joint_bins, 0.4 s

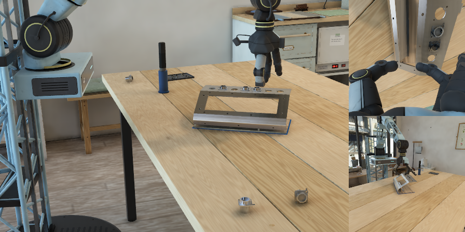R joints 13 37 13 96 -10 48 -62, 761 -46 155, 0 0 -100, 40 92 0, 42, tips 0 -34 158, 30 124 157, 0 32 160, -30 123 159. Torso joints 457. Camera 409 -1680 579, 3 95 -31, 100 -4 -3

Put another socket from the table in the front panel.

148 131 119 122 136 130 130 70 128 128 128 128 128 128 128 128 128 128 128 128 128
